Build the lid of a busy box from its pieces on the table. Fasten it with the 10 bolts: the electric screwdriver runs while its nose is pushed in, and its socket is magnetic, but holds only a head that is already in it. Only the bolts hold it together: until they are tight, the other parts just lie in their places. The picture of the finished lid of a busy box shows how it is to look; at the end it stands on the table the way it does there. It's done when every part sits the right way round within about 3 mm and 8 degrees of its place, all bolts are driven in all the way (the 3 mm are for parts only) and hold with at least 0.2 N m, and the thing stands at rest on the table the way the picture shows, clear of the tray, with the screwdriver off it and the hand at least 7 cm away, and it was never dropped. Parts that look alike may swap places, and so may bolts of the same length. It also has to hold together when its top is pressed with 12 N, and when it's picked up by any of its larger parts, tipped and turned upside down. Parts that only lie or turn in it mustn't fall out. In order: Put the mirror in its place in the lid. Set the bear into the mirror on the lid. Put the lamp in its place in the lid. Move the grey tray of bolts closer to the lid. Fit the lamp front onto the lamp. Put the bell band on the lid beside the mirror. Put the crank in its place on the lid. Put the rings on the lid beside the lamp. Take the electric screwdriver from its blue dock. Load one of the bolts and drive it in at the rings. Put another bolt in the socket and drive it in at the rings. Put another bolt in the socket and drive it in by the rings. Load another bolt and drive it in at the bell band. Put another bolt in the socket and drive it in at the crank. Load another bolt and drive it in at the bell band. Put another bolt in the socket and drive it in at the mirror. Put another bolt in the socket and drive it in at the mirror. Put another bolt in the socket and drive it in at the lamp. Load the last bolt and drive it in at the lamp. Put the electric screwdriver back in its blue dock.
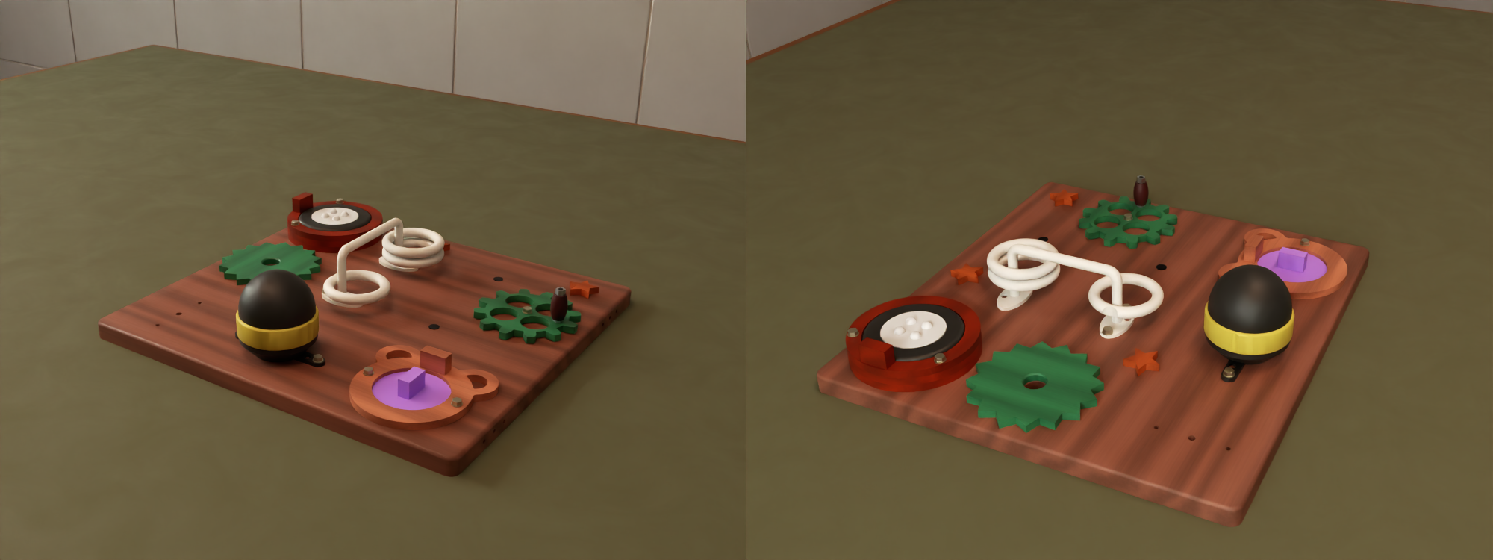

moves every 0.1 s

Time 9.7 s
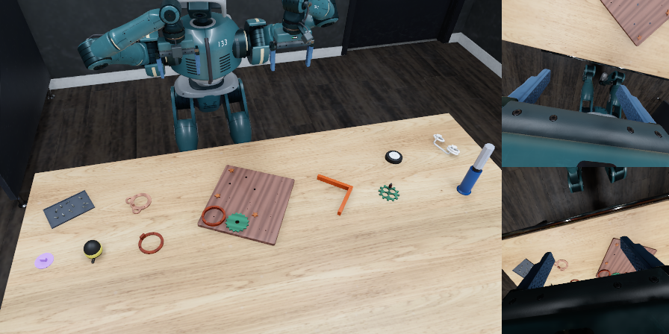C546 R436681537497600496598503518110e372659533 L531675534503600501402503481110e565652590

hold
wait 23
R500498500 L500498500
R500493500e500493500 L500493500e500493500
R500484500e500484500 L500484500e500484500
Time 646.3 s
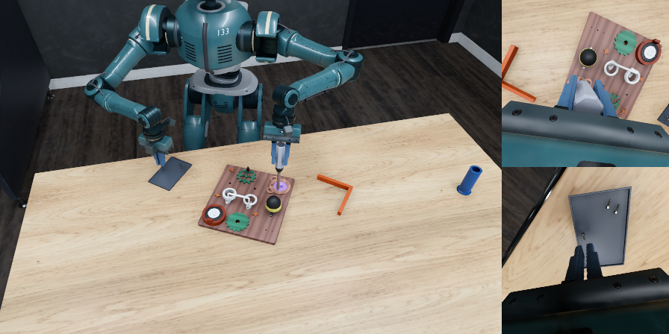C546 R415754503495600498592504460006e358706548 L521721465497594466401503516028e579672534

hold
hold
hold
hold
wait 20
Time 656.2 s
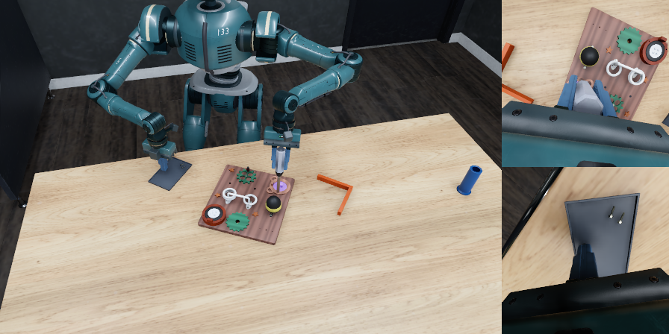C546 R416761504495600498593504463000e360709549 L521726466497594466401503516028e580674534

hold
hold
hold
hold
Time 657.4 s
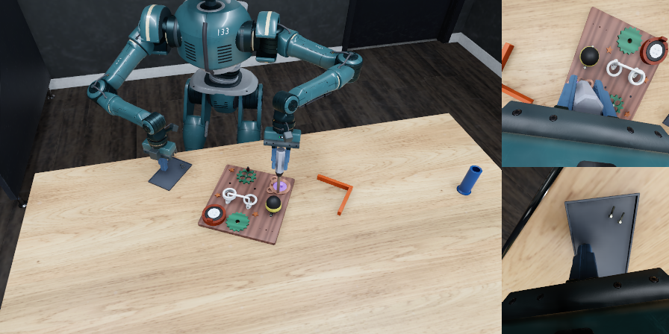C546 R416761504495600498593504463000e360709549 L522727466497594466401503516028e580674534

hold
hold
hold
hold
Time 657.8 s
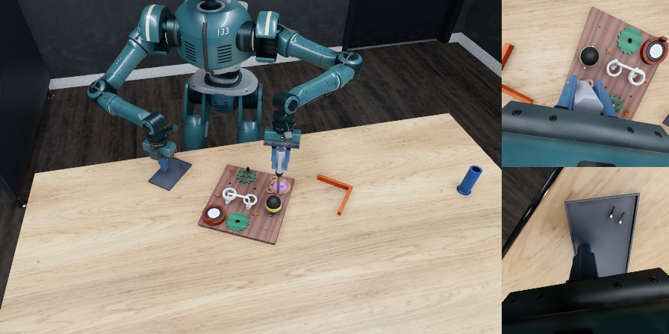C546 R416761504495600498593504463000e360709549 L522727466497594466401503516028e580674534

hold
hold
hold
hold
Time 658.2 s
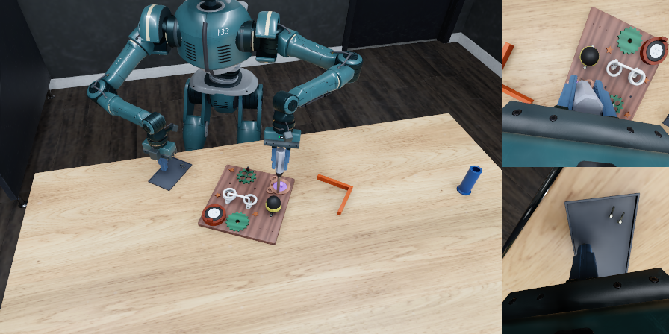C546 R416761504495600498593504463000e360709549 L522727466497594466401503516028e580674534

hold
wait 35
R500500500500500500510 L501499499
L501479499
L502463499
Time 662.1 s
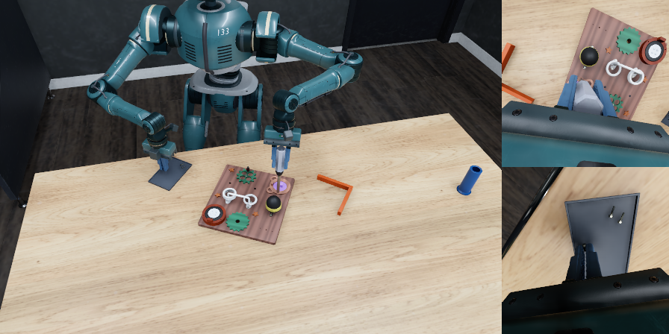C546 R416761504495600498593504463009e359709549 L522724465497594466401503516028e580673534

R500499500 L501469500
R500497500
R500493499
R500489498
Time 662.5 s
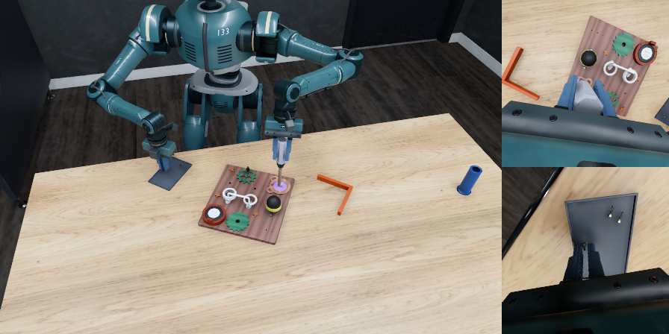C546 R416760504495600498593504463010e359708548 L522716465497594466401503516028e580671534

R500487497
R500487497
R500490497500500499500 L500499500
R500493498
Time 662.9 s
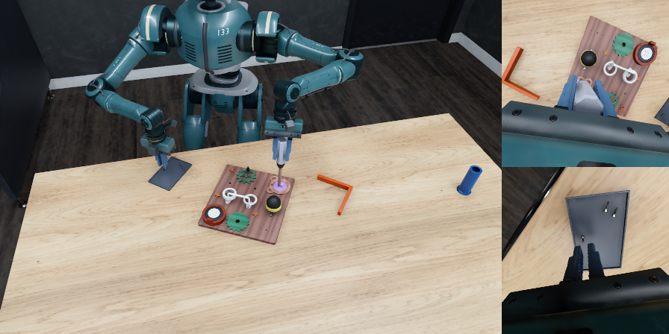C546 R416754503496600498593503463010e359706547 L522716465497594466401503516028e580671534

hold
R500499500
hold
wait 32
R500500500500501500503 L499499500
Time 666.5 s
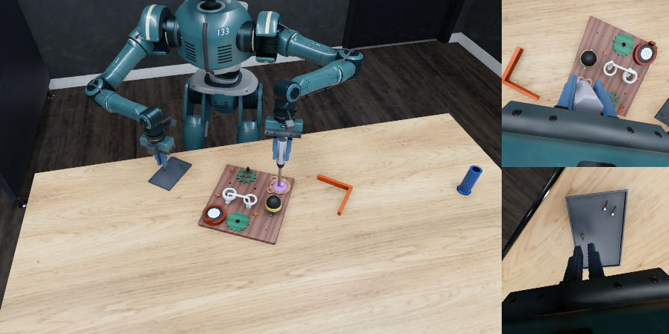C546 R416754503496600498593503462010e359706547 L522716465497594466401503516028e580671534

R498500501500507500500 L494497500
R497499501500513501500 L488494501
R498499501500510501500 L477489501
R500500501500503500503 L468485501
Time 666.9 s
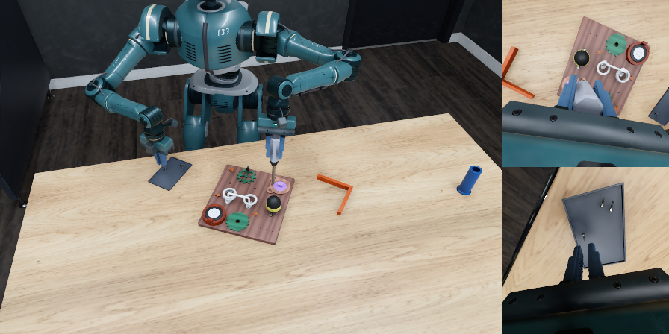C546 R416753503495600499587504451013e359706547 L515713466497594466401503516028e577670531

R500500500500500500503 L459482502
R499500500500500500496 L454480503
R500500500 L451479504e467486473
L450479504
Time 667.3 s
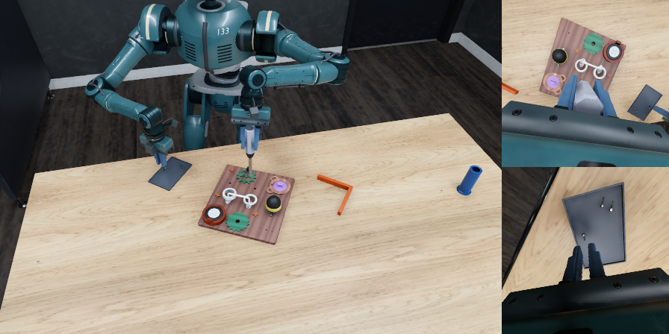C546 R416753503495600499587504451008e359706547 L495704467498594466401503516028e565666520

L451480504
L452481503
L452479503
L452479503
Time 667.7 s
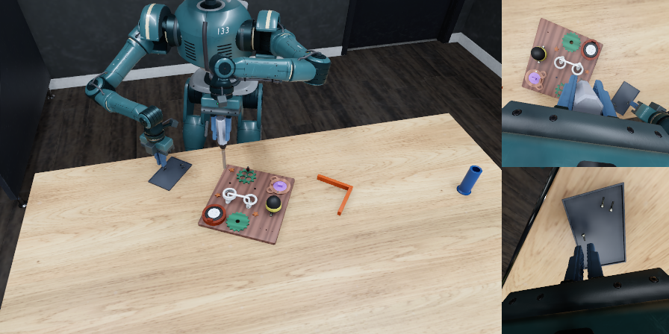C546 R416753503495600499587504451008e359705547 L474696468498594466401503516028e547661510

L457482503
L463484503
L474488502
L484492501
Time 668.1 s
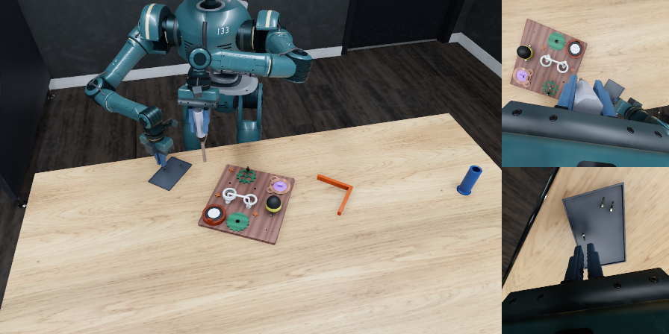C546 R416753503495600499587504451008e359705547 L459690469498594466401503516028e532656507

L493496500
hold
hold
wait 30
R500501500
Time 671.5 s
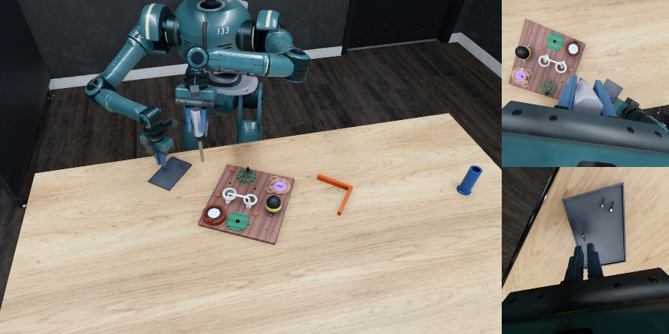C546 R416753503495600499587504451008e359705547 L458690469497594466401503516028e531655506

R500504501
R500508501e500507502
R500512500 Le499497501
R500513500
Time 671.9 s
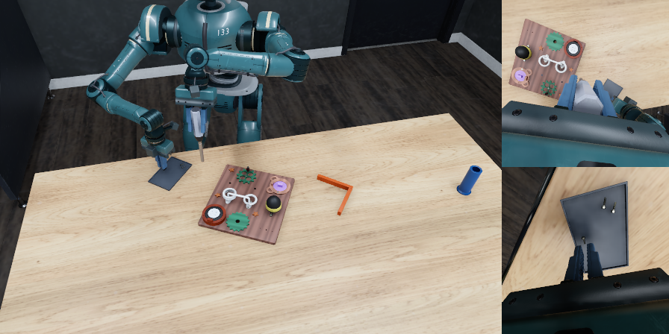C546 R416757503495600499587504451008e359708548 L458690469498594466401503516028e531655507

R500514500
R500514501
R500510500
R500506500
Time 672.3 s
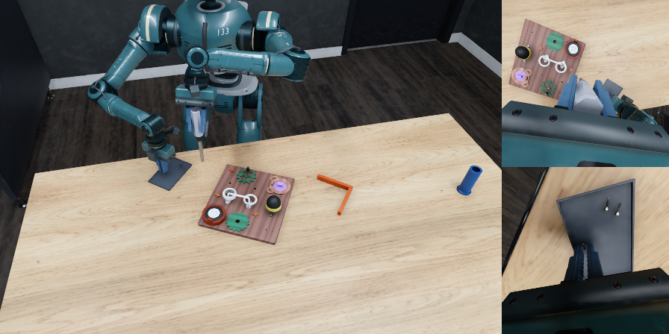C546 R416762503495600499587504451008e360709549 L458690469498594466401503516028e531655507

R500504500
R500502500
R500502500500500500497
hold
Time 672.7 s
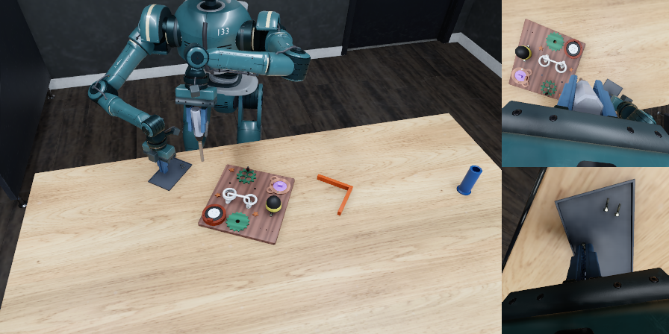C546 R416763503495600499587503451004e360709549 L458690469497594466401503516028e531655507

R499502500500500500497
hold
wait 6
R499501500
R499497501
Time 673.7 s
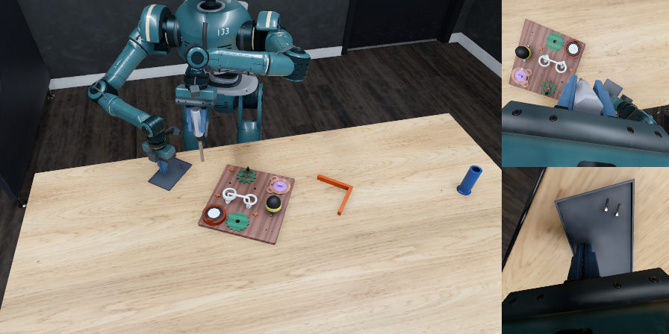C546 R416763503496600499587503451002e360710549 L458690469497594466401503516028e531655507

R500491500500501499500
R504485497500504496500
R509483495499507492500
R516484492499512486500
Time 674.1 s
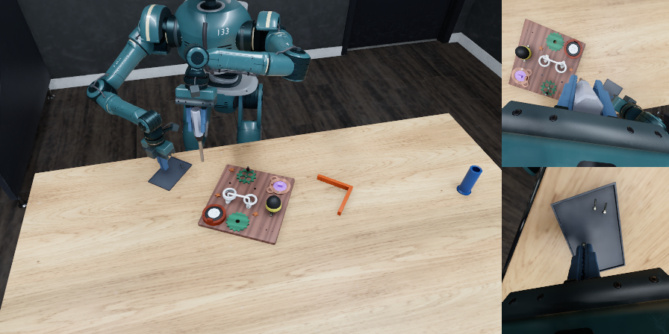C546 R419757502504600498583495444002e359708549 L458690469497594466401503516028e531655507

R521486488500516481500
R524490486501518478500
R526493485502518476500
R526493485503518475500
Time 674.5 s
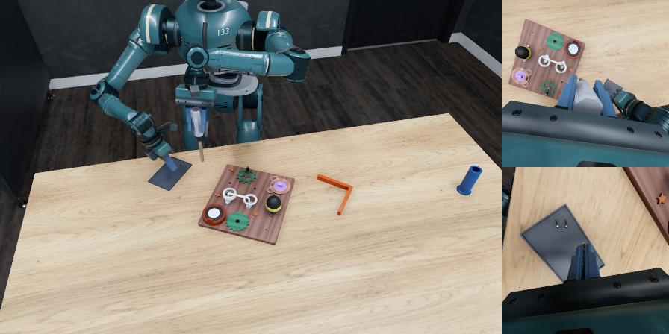C546 R431752495536593495560473424002e360712551 L458690469497594466401503516028e531655507

R525492484505518476500
R524492484507517476500
R524493485508515475500e513520508
R524492486509515474500
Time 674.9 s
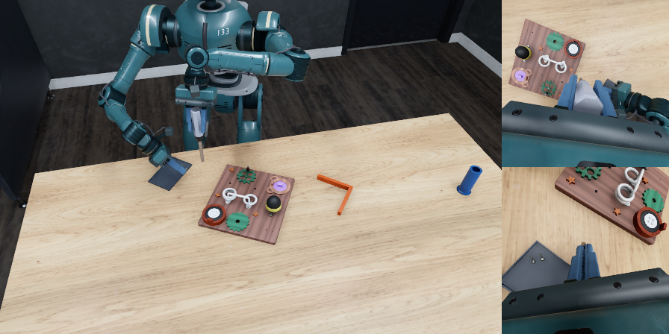C546 R443747488566574492527466410002e364720554 L458690469497594466401503516028e531655507

R523491486510514475500
R523489485512512475500
R523489485513510474500
R523490485513509474500
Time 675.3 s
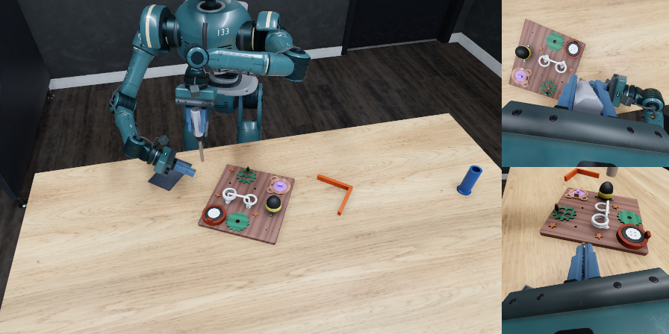C546 R453741480588545490499479402002e373727555 L458690469497594466401503516028e531655507

R521490485513508475500
R519490488513505477500 L500502500
R516491490511503481500 L500506499
R511494493508502487500 L500511499
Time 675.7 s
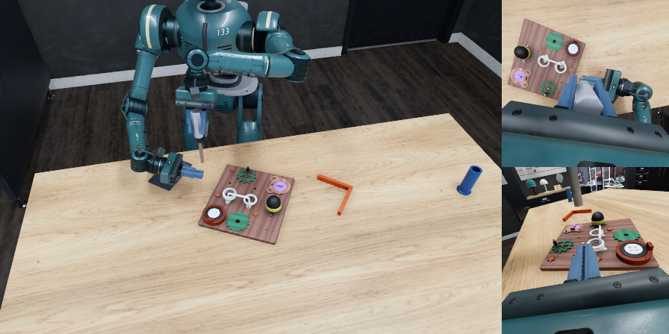C546 R459736474598518489489499401002e384731554 L458692469497594466401503516028e531655507

R506496496505502492500 L500515499
R503498498502501496500 L500518499
L499518499
L500513500
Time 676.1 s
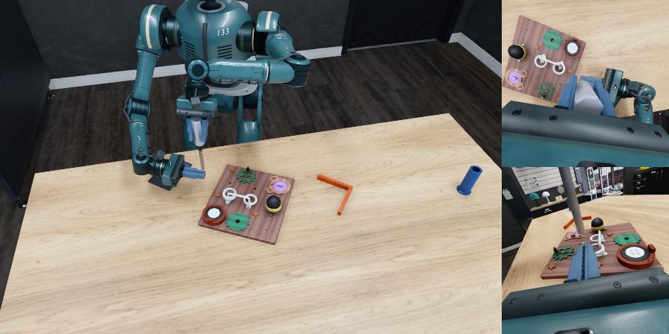C546 R460735473598513488488503401002e387731553 L458699468497594466401503516028e532659506

R500500500500500500500 L501508500
L500503500
hold
hold
hold
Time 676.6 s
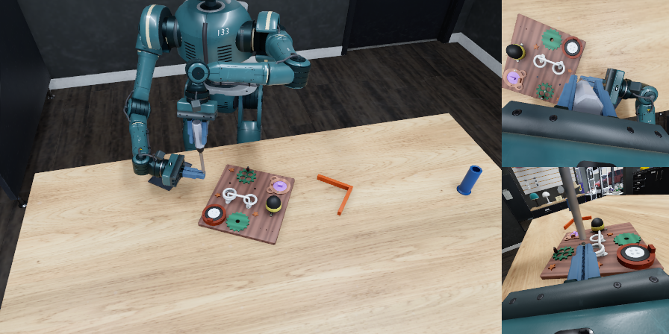C546 R461735473598513488488503401002e387731553 L458701468497594466401503516028e532660506

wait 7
L501500500
hold
L500502501
L500503501
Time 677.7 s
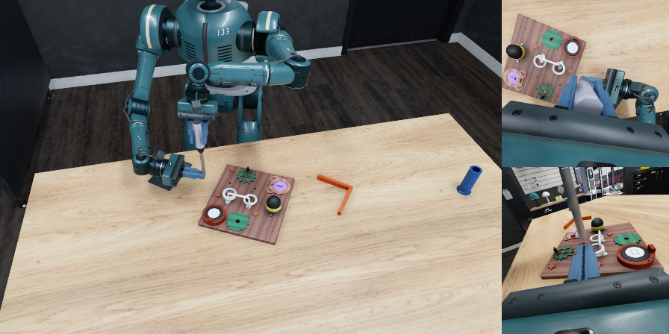C546 R460735473598513488488503401002e387731553 L458701468497594466401503516028e532661506

L500504501
L501505500
L501506500
L501506500
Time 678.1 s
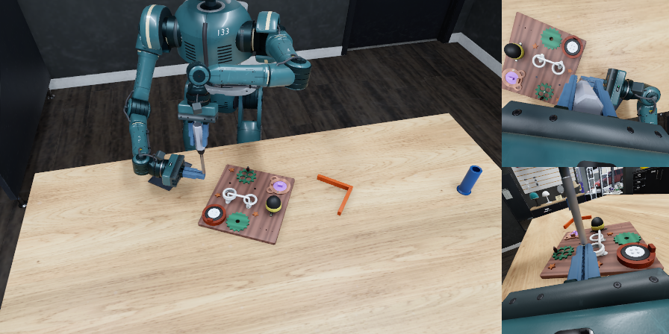C546 R460736473598513488487503401002e387731554 L458703468497594466401503516028e533662506

L500507500500500499500
R500496500 L500507500
L500506500
L501506500
